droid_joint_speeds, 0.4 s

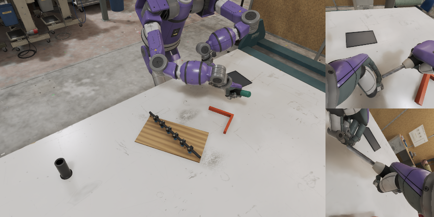R joints 83 22 -55 77 73 -61 -65, 600 -8 799, 35 3 -93, -9 100 0, 0, tips 35 64 103, 20 38 67, 6 37 67, -10 35 60. L joints 115 14 -114 116 50 -89 -147, 453 -15 800, 50 -45 -74, -11 -88 46, 0, tips 17 -40 106, 19 -53 107, 7 -44 67, -10 -41 60. Torso joints 372. Base. Camera 1149 -800 1596, -61 39 -69, 53 85 1

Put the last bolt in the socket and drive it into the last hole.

[0.00, 0.00, 0.00, 0.00, 0.00, 0.00, 0.00, 1.00, 0.000, 0.000, 0.000, 0.000, 0.000, 0.000, 0.000, 0.000, 0.000, 0.002, 0.000, 0.000, 0.00, 0.00, 0.00, 0.00, 0.00, 0.00, -0.01, 1.00, 0.001, -0.003, -0.001, 0.001, 0.003, -0.001, 0.000, 0.000, 0.000, 0.000, 0.000, 0.000, 0.000, 0.000, 0.000, 0.000]
